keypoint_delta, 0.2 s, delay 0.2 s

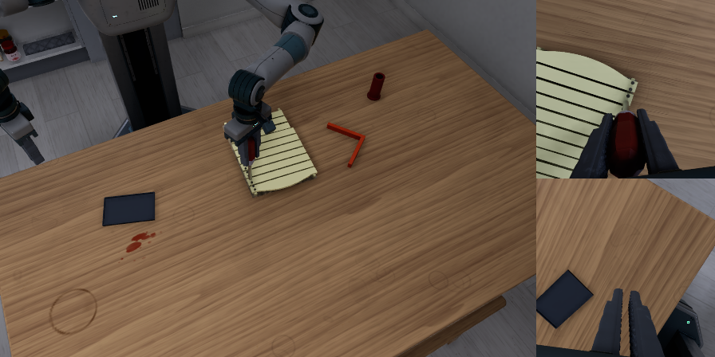R -580 915 691, 0 100 0, -74 0 68, 10. L -33 988 754, 2 100 -2, -67 0 -74, 32. Base. Camera 1133, 2 82 57, 100 -2 0

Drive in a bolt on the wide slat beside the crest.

R500500500504500496497500503 L500504499521500525478500478 B500500500
